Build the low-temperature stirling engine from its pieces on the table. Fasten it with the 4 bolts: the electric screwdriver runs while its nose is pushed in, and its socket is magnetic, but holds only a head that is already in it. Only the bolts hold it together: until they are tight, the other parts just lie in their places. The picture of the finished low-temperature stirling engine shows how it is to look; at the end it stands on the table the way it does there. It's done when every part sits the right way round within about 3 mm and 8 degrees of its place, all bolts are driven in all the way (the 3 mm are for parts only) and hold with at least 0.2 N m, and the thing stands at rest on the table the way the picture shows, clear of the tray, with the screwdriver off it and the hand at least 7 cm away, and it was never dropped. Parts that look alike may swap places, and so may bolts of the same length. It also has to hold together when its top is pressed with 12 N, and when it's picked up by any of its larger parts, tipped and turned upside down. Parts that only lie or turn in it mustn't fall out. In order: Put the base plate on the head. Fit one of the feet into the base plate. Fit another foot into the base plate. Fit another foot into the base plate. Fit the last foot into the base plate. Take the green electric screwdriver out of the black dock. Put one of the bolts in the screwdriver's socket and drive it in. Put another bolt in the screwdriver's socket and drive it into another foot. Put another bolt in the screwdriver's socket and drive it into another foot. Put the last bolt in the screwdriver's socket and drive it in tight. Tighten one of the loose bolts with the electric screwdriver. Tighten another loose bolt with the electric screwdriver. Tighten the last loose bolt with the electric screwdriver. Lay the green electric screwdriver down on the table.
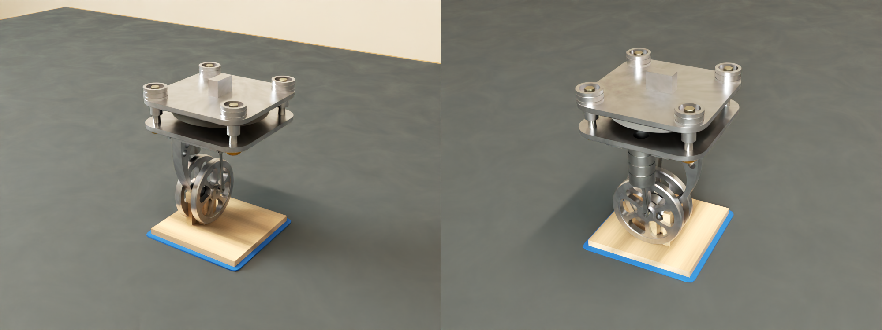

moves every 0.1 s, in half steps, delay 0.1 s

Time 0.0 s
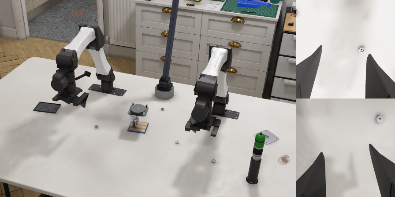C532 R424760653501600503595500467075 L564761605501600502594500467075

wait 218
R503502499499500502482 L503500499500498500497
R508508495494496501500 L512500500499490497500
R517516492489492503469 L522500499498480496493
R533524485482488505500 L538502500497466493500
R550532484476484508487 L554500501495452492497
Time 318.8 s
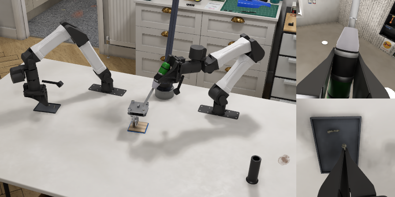C532 R384779682507600495506495400002 L513720645409491459541503409036

R590470431477500476500
R597472436479500473500
R598474441481500469500
R602474446485500467500 L502426501
R606474451487500464500 L496420502487504520500
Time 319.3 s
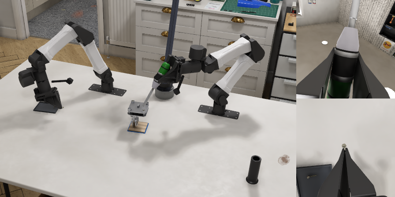C532 R406773666529593478503476403002 L513720645409491459541503409036

R608474456491498461500 L485412502487506518500
R609470462492500460500 L465398507485514512500
R609466465496500457500 L450386504485520509500
R612464471498500454500 L432376511485528505500
R612460476501500453500 L422374512486534500500
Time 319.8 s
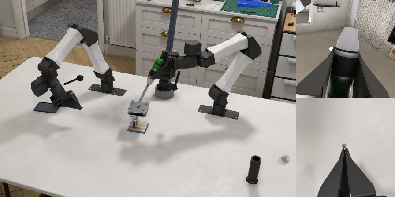C532 R432766655558577472494470405002 L505714646405498470530499405036

R611456485505500451500 L415378511487538499500
R609450488507500450500 L412386516488540497500
R609444492511500448500 L419400516489538498500
R605442495515500446500 L430414513492534502500
R592446501517500450500 L446430511493528507500
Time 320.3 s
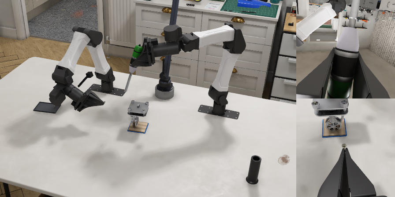C532 R459755652585547475483481403002 L485702650401516501499497400036

R575452505518500457500 L460440508491522511500
R554462503513500468500 L475446506490514515500
R536474503509498478500 L486448500
L492446502490504520500
R506494501503500495500 L494446499
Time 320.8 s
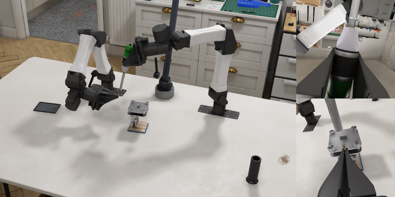C532 R473746652595523480480497402002 L479703651403521513486500401036

hold
hold
hold
hold
R502498501
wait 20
L493446500
R502498501 L493448500
L493452500489502521500
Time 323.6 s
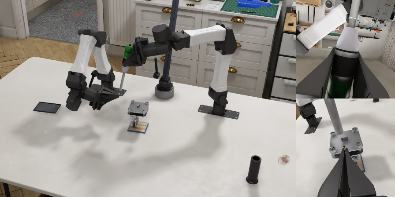C532 R473746652595523480480498402002 L479703652403521514486500401036

L493454500
L494454501
L496450502
L496446502
L496442502
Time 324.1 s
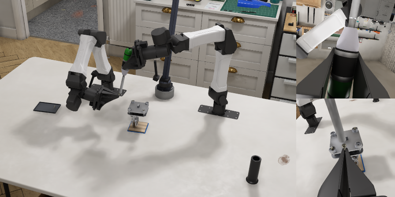C532 R473746652595523480480498402002 L478707652403522514486501401036

R500496500 L494440501
R501494498 L496444502490502520500
R503492499498500496500 L496450502
R499490497498502496500 L498454503490502515500
R500488496 L497460505492502514500
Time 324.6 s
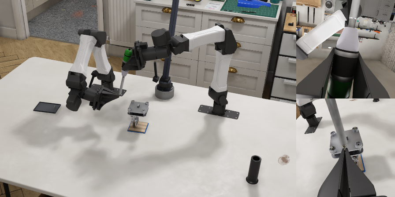C532 R473746652595523480480498402002 L478708651403521514486501401036

R500486496499502494500 L498464503494500513500
R499484497 L498464503495500511500
R500482496497502493500 L496468502
R499482494
L494466501
hold
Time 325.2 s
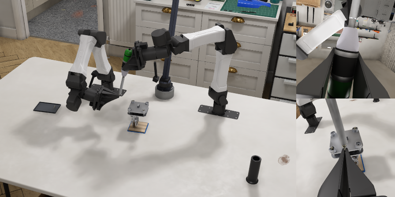C532 R473746652595523480480498402002 L478708652403522513486500401036

L492466502
L490464501
hold
L491462499
L490462501494502510500
L487462499495502508500
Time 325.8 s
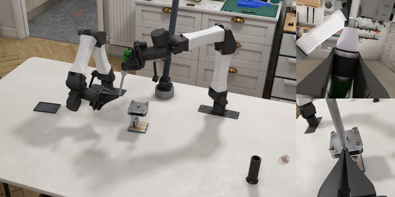C532 R473746652595523480480498402002 L478708652403522514486501401036

L483462497496502507500
L479462496498502503500
L479464496497502501500
R499480494 L479466496497500501500
R499480494498504492500 L482470498497496501500
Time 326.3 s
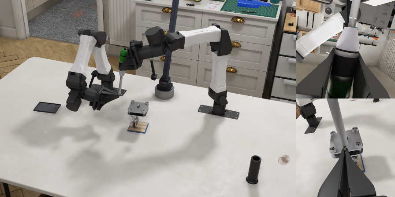C532 R473746652595523480480498402002 L475708651405529515486504401036

R500478496 L485472498499488502500
L488474497500480504500
L492472497499476506500
R499480494 L494472499499476509500
L496472500499480509500
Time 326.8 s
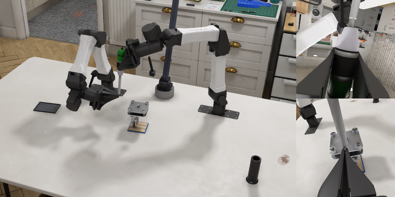C532 R473745652595522480480498402002 L473707650406534502501507400036

L497470501498486511500
R500480496495504492500 L496470502496494510500
hold
hold
hold
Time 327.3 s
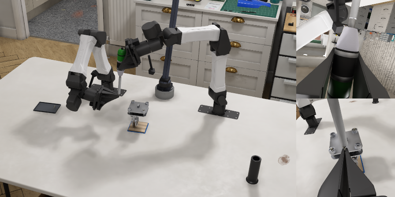C532 R473745652595522479479497402002 L473707650406534494509507401036

hold
hold
hold
hold
hold
hold
hold
hold
hold
hold
hold
hold
L497470505
hold
L499470506
hold
L499470506
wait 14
L497470505498498511500
L497470505498492511500
L498470503499484509500
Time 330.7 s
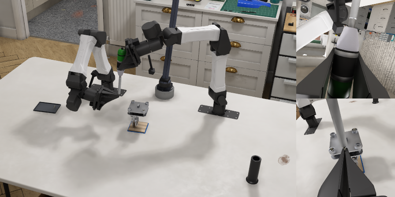C532 R473745652595522479479497402002 L473707650406534493510507401036

L496472502500480507500
L497472501499478509500
L499470502501478510500
L499470502501482510500
L498468503500490512500
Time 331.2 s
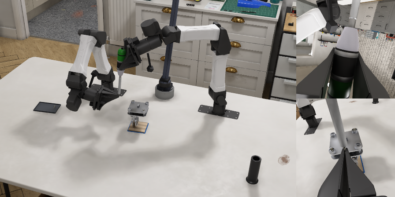C532 R473745652595522479479497402002 L473708650409535477527508404036

L500468504498496511500
hold
hold
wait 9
R498482496499502494514 L498464503
R498484496499502494506 L498460503499500513500
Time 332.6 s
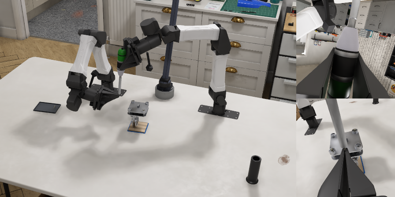C532 R473745652595521479479498402002 L473708650410535473532508406036

R499488497498502496540 L495452504497500517500
R499494497499502497540 L492438505494500520500
R501498498501500498540 L492428502494502525500
R500502500500500500540 L493418500494500529500
R498506499499500502528 L492412502493500531500
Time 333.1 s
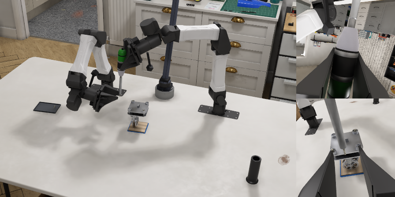C532 R474745652596522480480498402047 L474708650411536472533508406036

R500506500 L492412497
R498504499502500501500 L494418494
L495424492492500524500
L498434485493500519500
L503446469493500512500
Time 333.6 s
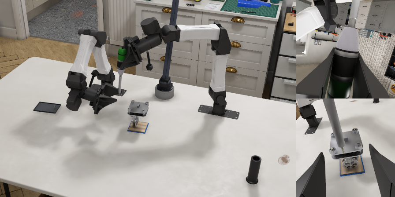C532 R474745652595522480480498402075 L474707650410535473532509406036

L506460457492498505500
L506472452494498501500
L506476457494498501500
L501470465494500506500
L495462478493500512500
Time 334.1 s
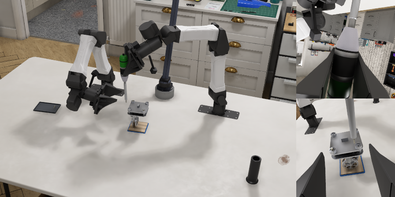C532 R473745652595522480480498402075 L478713642416547473534506406036

L488452485
L485446490492500521500
hold
hold
hold
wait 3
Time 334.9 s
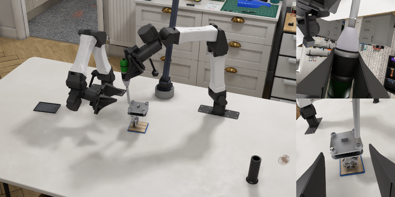C532 R473745652595522480480498402075 L479716640418551473534505406036

hold
hold
hold
hold
hold
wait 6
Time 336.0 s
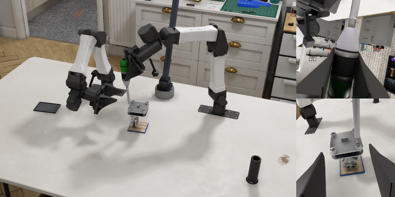C532 R473745652595522480480498402075 L479716640418551473534505406036

hold
hold
hold
hold
hold
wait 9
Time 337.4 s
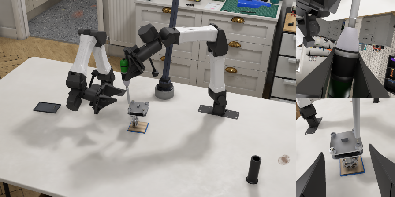C532 R473745652595522480480498402075 L479716640418551473534505406036

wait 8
L485444493
L485446493
L485448490
L485448490
L484448492492500521500
L484450492
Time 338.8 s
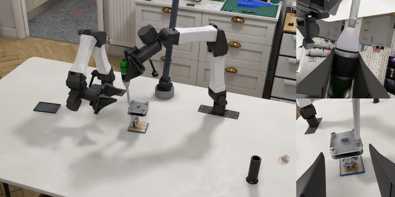C532 R473745652595522480480498402075 L479717639418551473534505406036

L484450492
L484450492
L486448492490500520500
L485444493
L487444490
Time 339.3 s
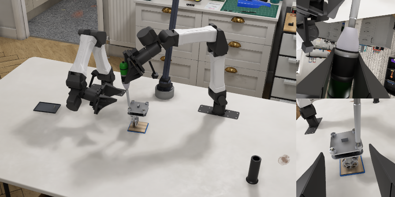C532 R473745652595522480480498402075 L479719640419551473534505406036

L486444492
L485444493
L484442492
L484442492
hold
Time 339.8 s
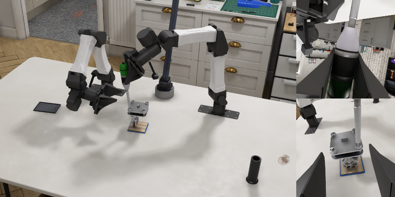C532 R473745652595522480480498402075 L479720639419552473534504406036

L484442495
L483444497
hold
L485442493
L484442495492500521500
